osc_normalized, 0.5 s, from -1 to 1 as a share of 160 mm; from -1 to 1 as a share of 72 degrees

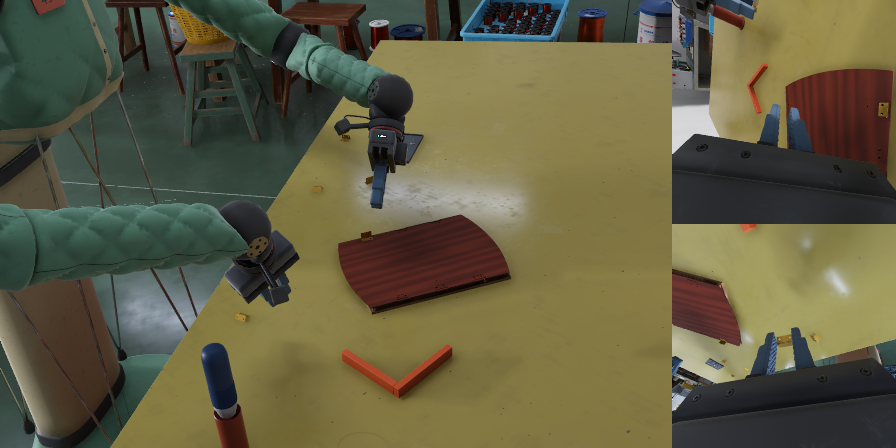R 590 -230 870, -1 44 -90, -58 -74 -35, 22. L 708 12 918, 1 -74 -67, -13 67 -73, 13. Camera 1040 -1172 1655, -28 80 -54, 96 28 -9

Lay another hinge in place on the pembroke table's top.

[0.473, 0.514, 0.141, 0.279, 0.273, -0.343, 1.00, 0.064, -0.266, 0.024, -0.171, -0.070, -0.057, 0.76]
